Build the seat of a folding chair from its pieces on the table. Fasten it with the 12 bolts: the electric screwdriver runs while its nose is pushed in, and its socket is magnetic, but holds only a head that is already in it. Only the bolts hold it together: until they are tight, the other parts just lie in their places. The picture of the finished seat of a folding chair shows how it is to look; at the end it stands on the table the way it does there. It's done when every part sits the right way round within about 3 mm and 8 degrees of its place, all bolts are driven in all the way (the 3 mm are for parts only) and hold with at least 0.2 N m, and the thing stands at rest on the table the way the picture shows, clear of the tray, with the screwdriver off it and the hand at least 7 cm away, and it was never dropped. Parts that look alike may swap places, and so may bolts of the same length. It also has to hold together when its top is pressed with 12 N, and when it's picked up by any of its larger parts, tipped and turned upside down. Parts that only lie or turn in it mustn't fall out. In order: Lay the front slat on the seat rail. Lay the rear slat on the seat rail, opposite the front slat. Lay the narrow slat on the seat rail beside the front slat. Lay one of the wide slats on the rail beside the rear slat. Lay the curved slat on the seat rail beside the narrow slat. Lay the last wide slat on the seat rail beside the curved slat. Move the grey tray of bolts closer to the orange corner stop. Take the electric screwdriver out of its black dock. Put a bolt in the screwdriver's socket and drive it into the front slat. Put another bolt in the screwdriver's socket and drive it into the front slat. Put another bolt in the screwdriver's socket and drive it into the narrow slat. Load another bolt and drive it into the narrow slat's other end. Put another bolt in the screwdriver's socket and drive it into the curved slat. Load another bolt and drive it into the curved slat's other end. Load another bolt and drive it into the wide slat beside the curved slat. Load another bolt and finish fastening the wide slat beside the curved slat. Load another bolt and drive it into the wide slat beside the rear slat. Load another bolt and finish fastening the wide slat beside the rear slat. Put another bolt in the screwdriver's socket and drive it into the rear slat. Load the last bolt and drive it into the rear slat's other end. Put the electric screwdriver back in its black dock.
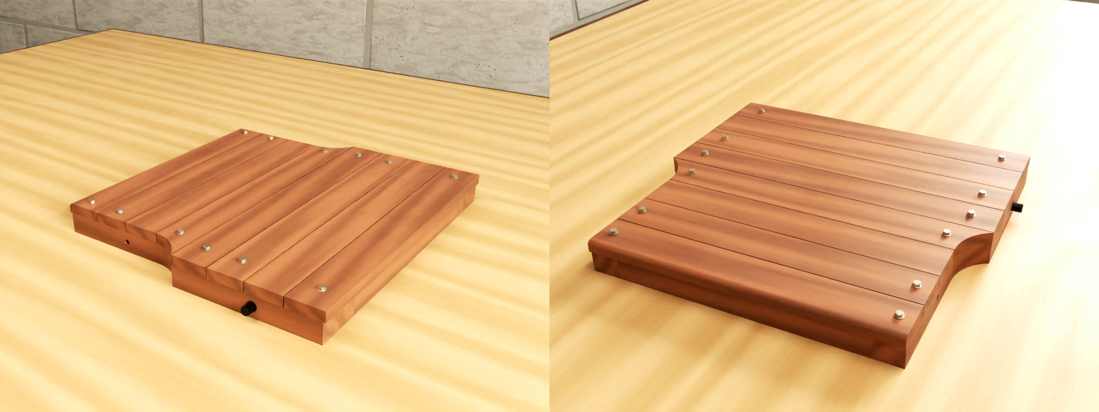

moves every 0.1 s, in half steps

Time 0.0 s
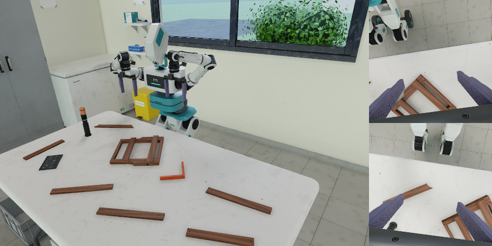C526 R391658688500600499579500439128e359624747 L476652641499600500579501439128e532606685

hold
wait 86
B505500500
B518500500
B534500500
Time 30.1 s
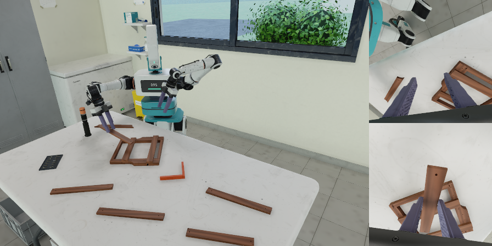C526 R375692616528596493548493588035e331646689 L449679663460592499555523420066e543609696

R600504539506448494500
R598504543508448492500
R594506549508448492500
R589510557508448492500
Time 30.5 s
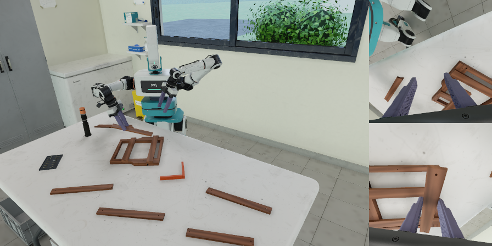C526 R397693626531594510509487599035e341648683 L449679663460592499555523420066e543609697

R585512565508446492500e537508480
R582512570508446492500 Le502498498
R578512572509448490500e539514484
R569514568511454491500 L500502500500502500500
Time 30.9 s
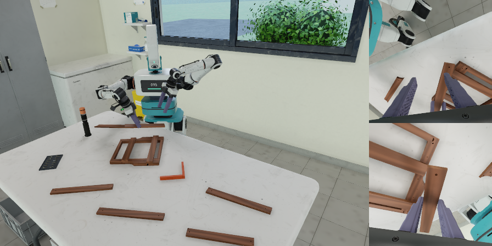C526 R415696641529591528469481593035e349651679 L449680663460592499555523420066e543609696

R555504557509460490500
R542504544506470492500
R528502530504480494500
R517502515504488496500
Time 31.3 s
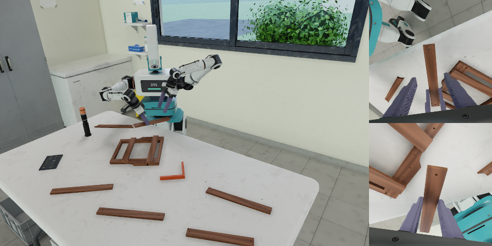C526 R424697651525588539446479582035e356653677 L449679663460592499555523419066e543609696

hold
hold
R500498500
hold
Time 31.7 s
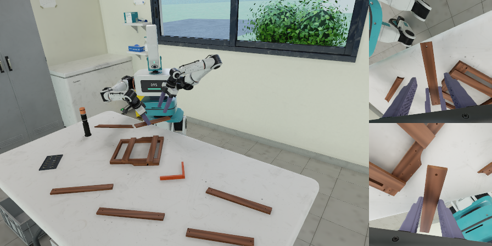C526 R425697651525588541444478580035e357654676 L449679663460592499555523419066e543609696

hold
hold
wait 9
L498506500
L496514500500500500492
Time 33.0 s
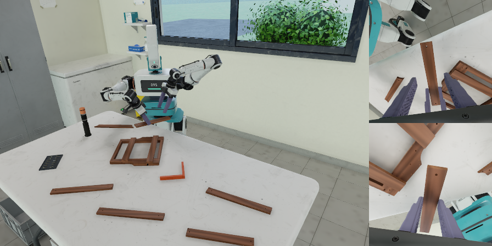C526 R425697651525588541445479580035e357654676 L449680663460592499555523419066e543609696

L488530499
L480548501
L476556501502500502500e488520465
L478556501
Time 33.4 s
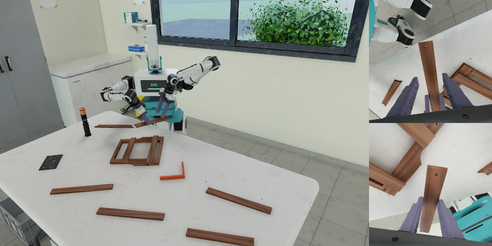C526 R425697651525588541445479580035e357653676 L445691663460591500555524420058e540610691

R500500500 L482550501
L482540501
L486530499
L492522500
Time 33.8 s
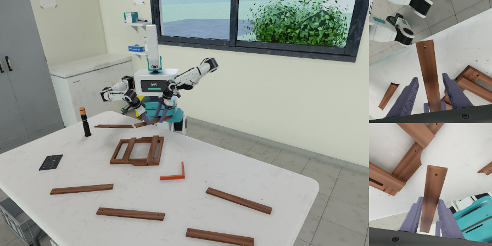C526 R425697651525588541445479580035e357654676 L441699663459591500555524420058e535611686

L496510500
hold
hold
L500500500
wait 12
L498498500500500498462
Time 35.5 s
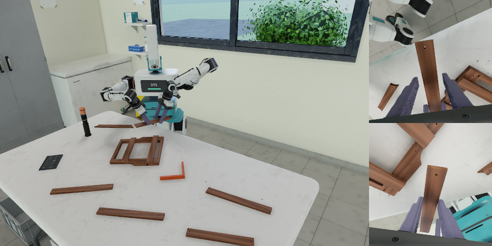C526 R425697651525588541445479580035e357654676 L441700663459591500555524420058e535612685

hold
hold
hold
hold
